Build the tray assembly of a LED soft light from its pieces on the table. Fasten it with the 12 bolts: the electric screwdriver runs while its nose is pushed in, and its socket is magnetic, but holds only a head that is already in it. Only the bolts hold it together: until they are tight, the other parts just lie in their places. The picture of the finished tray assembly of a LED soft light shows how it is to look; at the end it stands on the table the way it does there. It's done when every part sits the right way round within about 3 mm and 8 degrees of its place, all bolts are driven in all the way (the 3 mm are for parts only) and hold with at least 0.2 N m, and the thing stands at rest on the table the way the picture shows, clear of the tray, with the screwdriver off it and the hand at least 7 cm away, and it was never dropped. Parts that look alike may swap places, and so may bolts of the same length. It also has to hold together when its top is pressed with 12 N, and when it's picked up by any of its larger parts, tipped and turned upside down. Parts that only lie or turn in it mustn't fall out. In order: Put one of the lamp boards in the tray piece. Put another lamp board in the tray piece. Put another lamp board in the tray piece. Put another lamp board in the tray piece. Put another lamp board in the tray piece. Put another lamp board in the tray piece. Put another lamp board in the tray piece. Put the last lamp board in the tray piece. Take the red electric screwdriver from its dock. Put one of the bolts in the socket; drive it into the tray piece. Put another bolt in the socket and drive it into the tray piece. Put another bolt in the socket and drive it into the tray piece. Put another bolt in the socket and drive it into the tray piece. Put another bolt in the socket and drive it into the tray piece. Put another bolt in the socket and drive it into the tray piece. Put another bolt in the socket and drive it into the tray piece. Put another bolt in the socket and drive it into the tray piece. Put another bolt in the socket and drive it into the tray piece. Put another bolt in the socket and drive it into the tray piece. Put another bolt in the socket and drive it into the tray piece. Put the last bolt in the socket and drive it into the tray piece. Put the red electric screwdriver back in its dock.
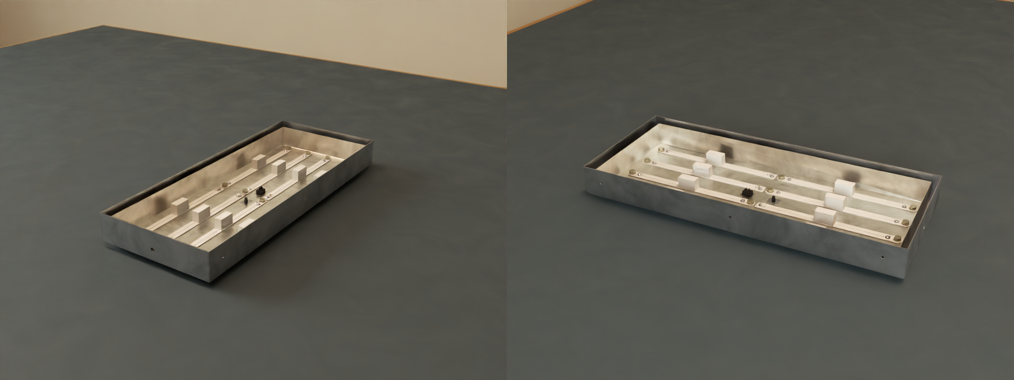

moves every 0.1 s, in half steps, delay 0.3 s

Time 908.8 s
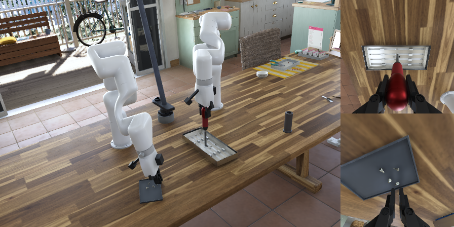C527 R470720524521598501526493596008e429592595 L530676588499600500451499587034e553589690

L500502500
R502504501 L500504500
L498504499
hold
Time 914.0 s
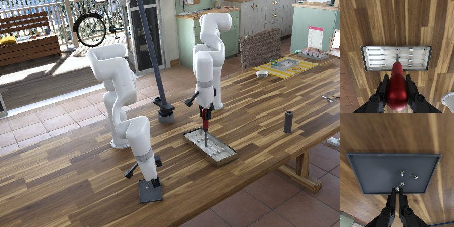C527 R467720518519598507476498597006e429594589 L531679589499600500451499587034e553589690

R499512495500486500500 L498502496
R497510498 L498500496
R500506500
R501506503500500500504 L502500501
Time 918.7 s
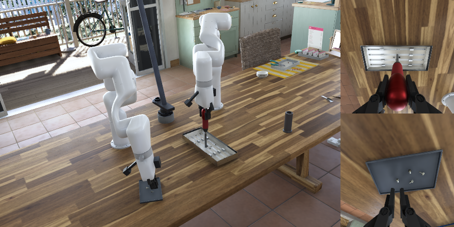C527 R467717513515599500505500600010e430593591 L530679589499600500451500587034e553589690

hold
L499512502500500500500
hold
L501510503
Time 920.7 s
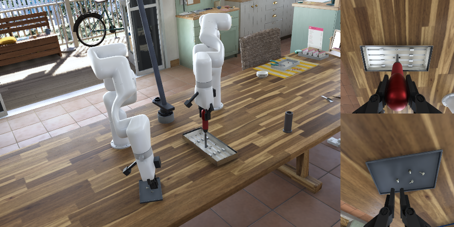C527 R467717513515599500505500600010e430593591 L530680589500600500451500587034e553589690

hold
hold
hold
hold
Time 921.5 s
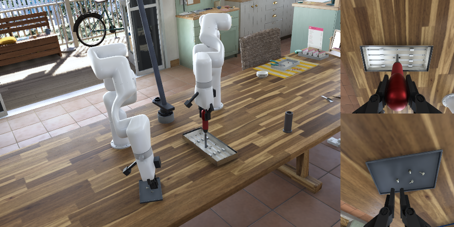C527 R467717513515599500505500600010e430593591 L530680589499600500451500587034e553589689

hold
hold
hold
hold
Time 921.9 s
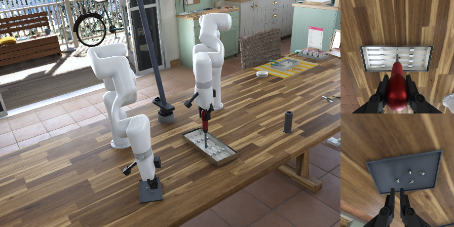C527 R467717513515599500505500600010e430593591 L530680589500600500450500587034e553589689

hold
hold
hold
hold
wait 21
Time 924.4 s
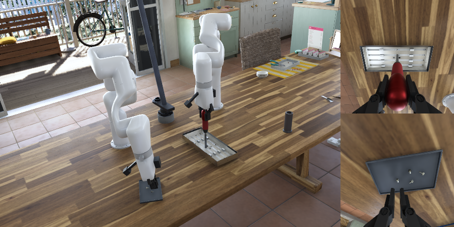C527 R467717513515599500505500600010e430593591 L530680589500600500451500587034e553589689

hold
hold
hold
hold
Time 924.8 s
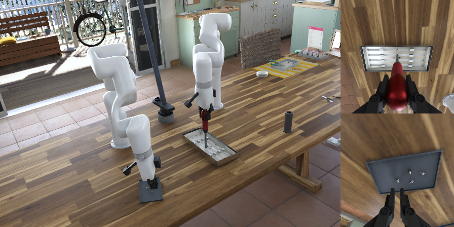C527 R467717513515599500505500600010e430593591 L530680589500600500451500587034e553589689

R500502500
R500508500500496500500 L501504503
R502514501500492500500 L500500504
R501520503500488500500 L496498511497500498500
R501524503500488500500 L490500520491500495500
R501524503500492500500 L482500529485500491500
R503516502 L476502539479500488500
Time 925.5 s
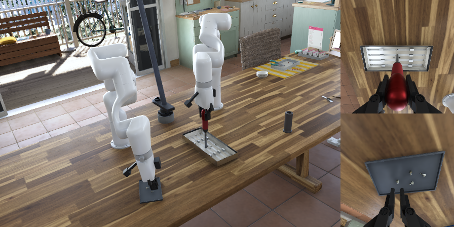C527 R467719513515599500501500600010e431594590 L530679589500600499451501587034e553589692

R502508501 L473504545476500486500
R500506500 L474506547474500485500
L479506543476500486500e483500567
R500504500 L483504536481500489500
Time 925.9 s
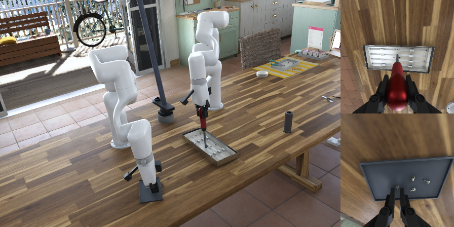C527 R467723514515599501496500600010e432596587 L526680596509598483452519586034e551587705

L487496525490500494500
R502504501 L490490517496500495500
L490478513
L490464513
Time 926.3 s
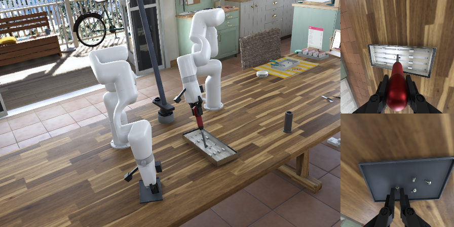C527 R467724514515599501496500600010e432596587 L522682605518592466455539580034e548587717

L491456511
L493462512
L498478508
hold
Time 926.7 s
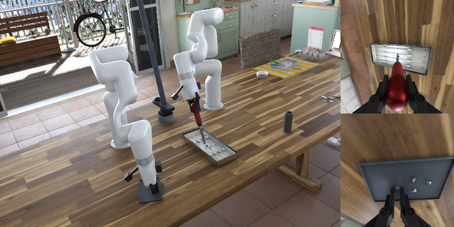C527 R467724514515599501496500600010e432596587 L520678608519592465455540580034e548588721

hold
L498498499
hold
hold
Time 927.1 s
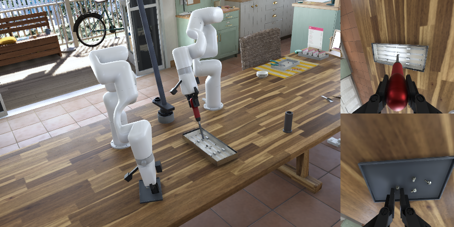C527 R467724514515599501496500600010e432596587 L519673609519592465455540580034e548589725

hold
hold
hold
hold
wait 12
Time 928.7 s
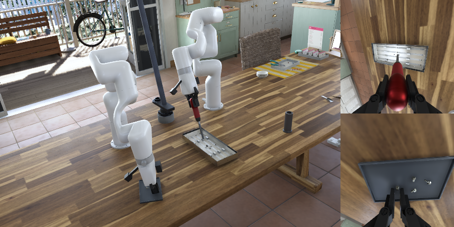C527 R467724514515599501496500600010e432596587 L519673609519592465455540580034e548589724

hold
hold
hold
hold
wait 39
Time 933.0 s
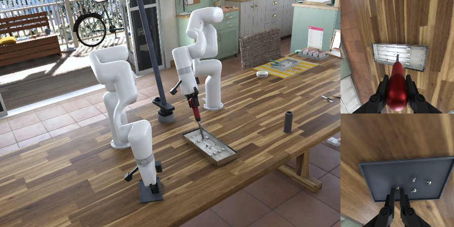C527 R467724514515599501496500600010e432596587 L519673609519592465455540580034e548589724

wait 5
R502504501500500500495
R502504501500500500495
R502504501501498498495
hold
R499502502500500500500
hold
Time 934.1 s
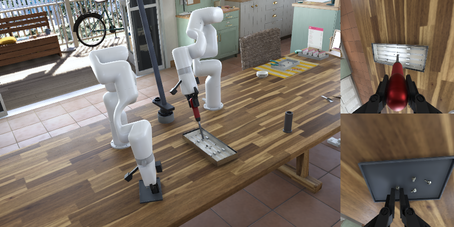C527 R467724514515599501496500600002e432596587 L519673609519592465455540580034e548589724

hold
hold
hold
hold
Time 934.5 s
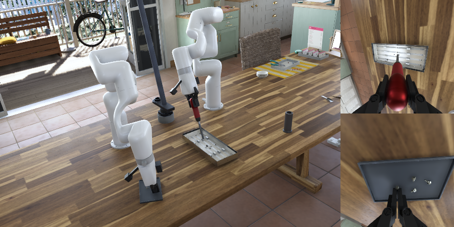C527 R467724514515599501495500600002e432596587 L519673609519592465455540580034e548589724

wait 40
R500502500
R500498500
R500492500
R502480504498496499500
R504472505498490496500
R507472511498478496500
R509472517497468493500
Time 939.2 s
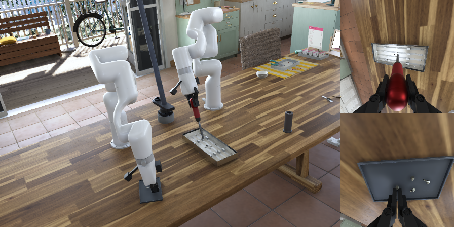C527 R467722514515599501494500600002e431595588 L519673609519592465455540580034e548589724

R515476525493456491500
R513482529492448490500
R515486537491444488500
R512482538488444486500
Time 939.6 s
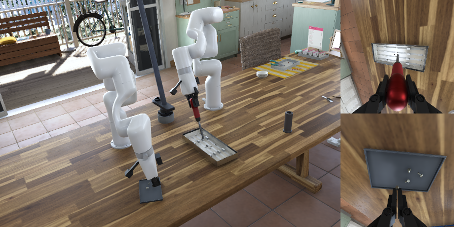C527 R469716518520598501472504596002e428592594 L519673609519592465455540580034e548589724

R512482542487444487500
R513480548485442486500
R511480544485442486500
R511482544482444487500
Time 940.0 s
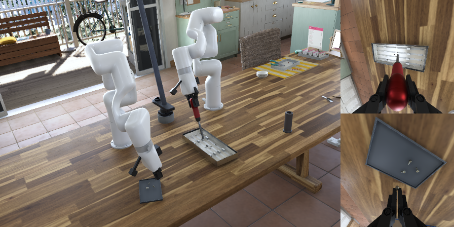C527 R472712526527596503436516575002e425590600 L519673609519592465455540580034e548589724

R511484539482446487500
R514486539482444487500
R515488537480444486500
R518492536479446485500
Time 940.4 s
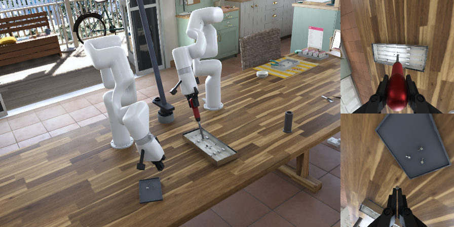C527 R475708536536593504413531539002e423588609 L519673609519592465455540580034e548589724

R517496534479444485500
R518498527479444485500
R522500525477444484500
R524504526475444483500
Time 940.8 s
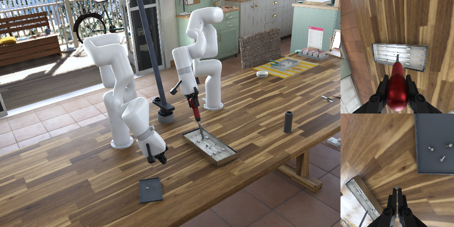C527 R478707543543590507410544495002e421587615 L519673609519592465455540580034e548589724

R525508524475444483500
R526512523474444482500
R528514519472446481500
R528516519472446481500
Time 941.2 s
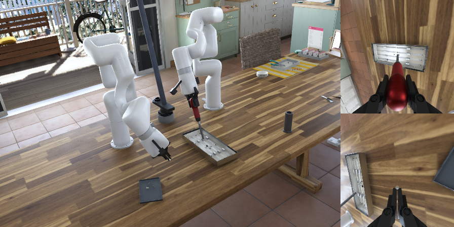C527 R483707548550586510424549456002e421587615 L519673609519592465455540580034e548589724

R527516516470446480500
R528516515470446480500
R527516516468448479500
R526514518467450478500
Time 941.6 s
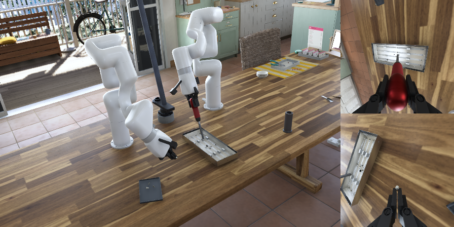C527 R489710553557581515457544421002e423587611 L519673609519592465455540580034e548589724

R524514522467452478500
R524510522467454478500
R521508520470458480500
R517504515475468483500
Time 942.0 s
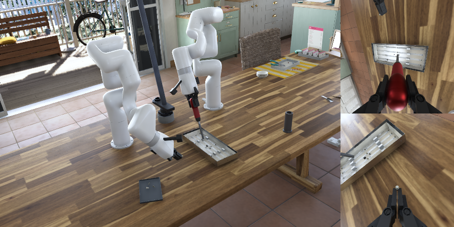C527 R495714557563575519502523403002e427589605 L519673609519592465455540580034e548589724

R512502512482478487500
R505502510489488491500
R501500505495494497500
hold
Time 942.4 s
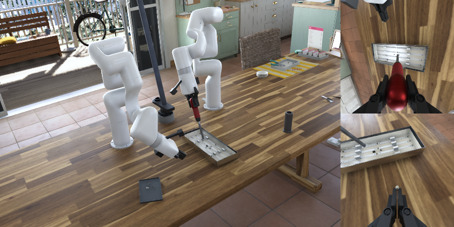C527 R499715560567571522527504404002e428589603 L519673609519592465455540580034e548589724

hold
R500500500500500500500
hold
hold
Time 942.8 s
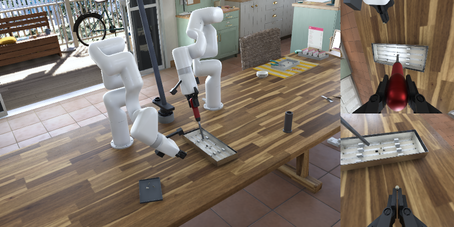C527 R499715561568570522531500405002e429589603 L519673609519592465455540580034e548589724

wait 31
L499496497499498502500
L501494491499494506500
L502488480500488512500
L505482468504484521500
L510474457507478527500
L515470448508474533500
L514468438510468538500
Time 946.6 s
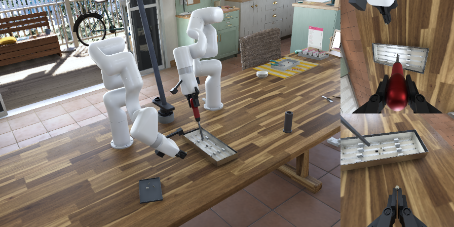C527 R499715561568570522531500405002e429589603 L519671606515593466448536577034e548588721

L511472434511460539500
L506476429515452537500
L501478421520442537500
L499486420522438537500
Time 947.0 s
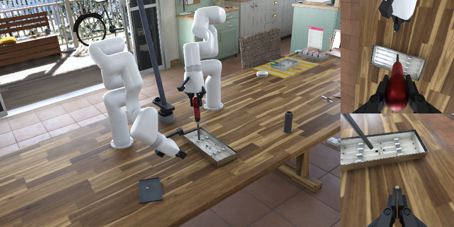C527 R499715561568570522531500405002e428589603 L522665594497597475425514565034e551587709

L496492425522442534500
L497496435518454527500
L496500453515468521500
L494506471511480513500
